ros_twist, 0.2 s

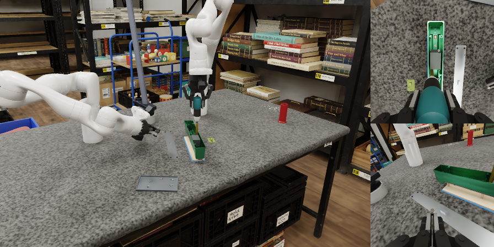R 325 -135 96, -32 85 -43, 94 25 -21, 2. L 434 12 222, 0 0 -100, -47 -88 0, 37. Camera 1412 -773 628, -75 55 -37, 59 81 1

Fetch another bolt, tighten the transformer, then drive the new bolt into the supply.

right_twist: {linear: {x: 0.000, y: 0.000, z: 0.000}, angular: {x: 0.00, y: 0.00, z: 0.00}}
right_gripper: {position: 0.000}
left_twist: {linear: {x: 0.000, y: 0.000, z: 0.000}, angular: {x: 0.00, y: 0.00, z: 0.00}}
left_gripper: {position: 0.027}
